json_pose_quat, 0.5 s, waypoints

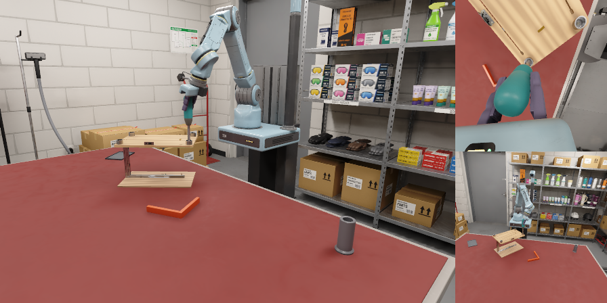R 542 146 323, 12 -32 -94, -94 -35 0, 34. Base. Camera 1227 1086 450, -66 -70 -26, -73 68 1
{"arm": {"position": [0.542, 0.146, 0.323], "rotation": [0.100, 0.809, -0.561, 0.145], "gripper": 0.034}, "base": [0.000, 0.000, 0.000]}

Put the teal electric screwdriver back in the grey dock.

{"arm": {"position": [0.543, 0.145, 0.328], "rotation": [0.099, 0.817, -0.549, 0.149], "gripper": 0.000}}
